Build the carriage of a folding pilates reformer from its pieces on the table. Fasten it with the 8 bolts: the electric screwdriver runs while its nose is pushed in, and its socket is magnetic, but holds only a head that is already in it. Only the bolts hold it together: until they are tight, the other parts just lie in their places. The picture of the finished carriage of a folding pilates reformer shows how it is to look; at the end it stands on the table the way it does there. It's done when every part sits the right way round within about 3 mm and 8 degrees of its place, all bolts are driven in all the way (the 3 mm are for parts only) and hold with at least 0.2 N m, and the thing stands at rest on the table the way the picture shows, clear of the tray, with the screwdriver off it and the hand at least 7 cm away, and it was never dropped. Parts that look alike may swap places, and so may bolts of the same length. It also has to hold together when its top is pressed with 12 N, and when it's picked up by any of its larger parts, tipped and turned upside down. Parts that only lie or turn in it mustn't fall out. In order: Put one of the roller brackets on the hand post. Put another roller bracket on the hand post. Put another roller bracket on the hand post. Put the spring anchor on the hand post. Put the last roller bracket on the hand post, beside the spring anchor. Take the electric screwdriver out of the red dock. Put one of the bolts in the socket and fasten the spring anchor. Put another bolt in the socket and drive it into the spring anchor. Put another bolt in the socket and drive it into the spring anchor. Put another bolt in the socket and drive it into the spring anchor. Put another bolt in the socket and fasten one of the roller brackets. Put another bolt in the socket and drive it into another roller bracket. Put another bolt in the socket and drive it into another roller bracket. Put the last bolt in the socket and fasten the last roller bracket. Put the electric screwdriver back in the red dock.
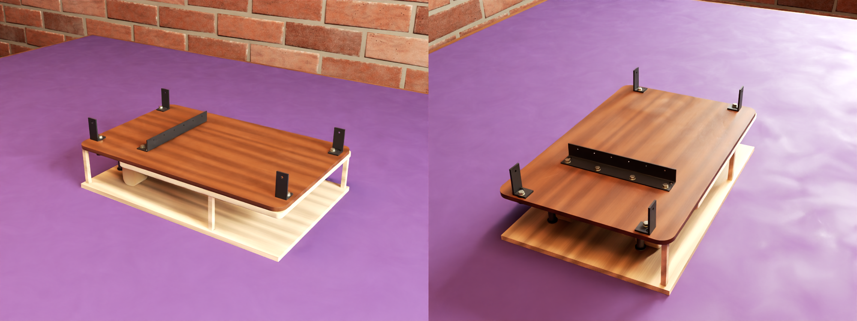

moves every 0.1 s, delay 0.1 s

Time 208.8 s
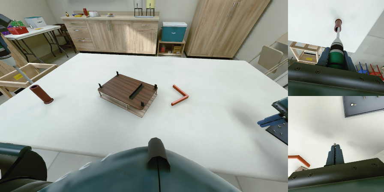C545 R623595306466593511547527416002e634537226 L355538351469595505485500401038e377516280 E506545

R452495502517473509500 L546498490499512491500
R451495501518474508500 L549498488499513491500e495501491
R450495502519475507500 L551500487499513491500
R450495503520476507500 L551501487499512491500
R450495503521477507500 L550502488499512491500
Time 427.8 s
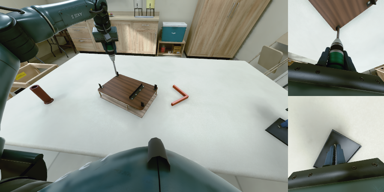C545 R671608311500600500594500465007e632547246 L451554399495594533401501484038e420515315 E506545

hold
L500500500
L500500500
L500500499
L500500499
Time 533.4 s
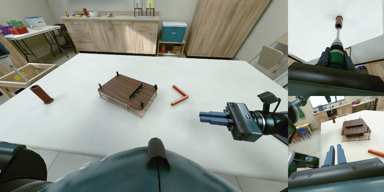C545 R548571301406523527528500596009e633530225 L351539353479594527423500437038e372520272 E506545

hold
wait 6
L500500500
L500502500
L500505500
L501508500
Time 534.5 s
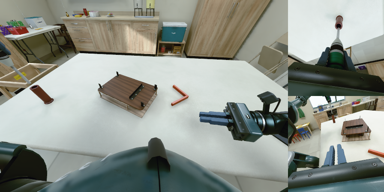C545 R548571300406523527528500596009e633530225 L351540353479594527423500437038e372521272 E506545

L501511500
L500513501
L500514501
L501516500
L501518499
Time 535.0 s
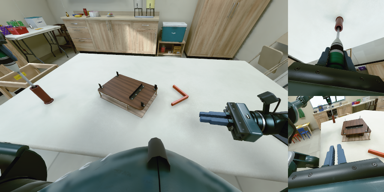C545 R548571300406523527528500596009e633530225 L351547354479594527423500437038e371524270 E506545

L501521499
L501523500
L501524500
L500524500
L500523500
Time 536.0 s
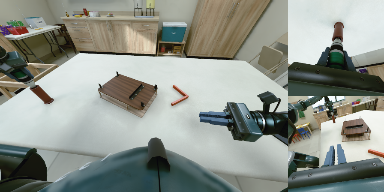C545 R548571300406523527528500596009e633530225 L351570353479594527423500437038e368532265 E506545

L500504500
L500503499
hold
L500500500
hold
hold
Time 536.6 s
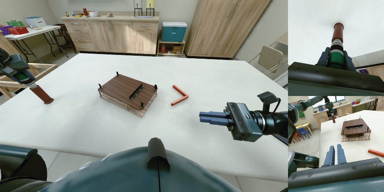C545 R548571301406523527528500596009e633530225 L351572353479594527423501437038e368532265 E506545

hold
hold
hold
L500500500500501500525
hold
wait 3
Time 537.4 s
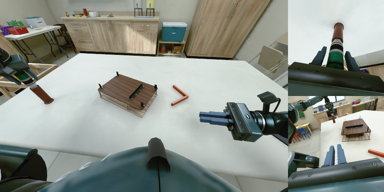C545 R548571301406523527528500596009e633530225 L351572354479594527422501437060e368532265 E506545

hold
L500498500
L500494500
L501488500
L501481500
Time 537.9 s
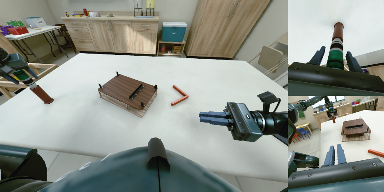C545 R548571301406523527528500596009e633530225 L351570354479594527422501437063e368532265 E506545

L500474500e502489504
Re500503499 L499469501
L500469501
L500473500
L499478499
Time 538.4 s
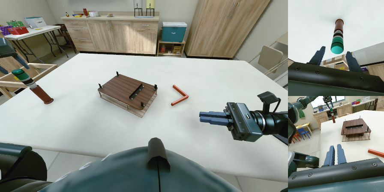C545 R548571301406523527528500596009e633531225 L351555354479594527422501437063e369528267 E506545

L499485499
L499492500
L500497501
hold
hold
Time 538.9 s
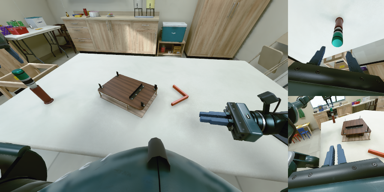C545 R548571301406523527528500596009e633531225 L351550354479594527422501437063e370525269 E506545

hold
hold
hold
hold
hold
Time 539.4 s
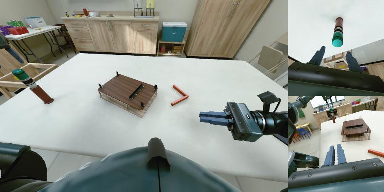C545 R548571301406523527528500596009e633531225 L351550354479594527422501437063e370525269 E506545

hold
hold
hold
hold
hold
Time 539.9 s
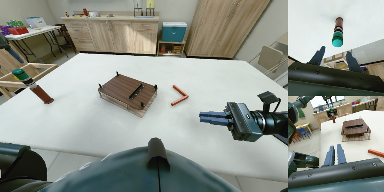C545 R548571301406523527528500596009e633531225 L351550354479594527422501437063e370525269 E506545

done
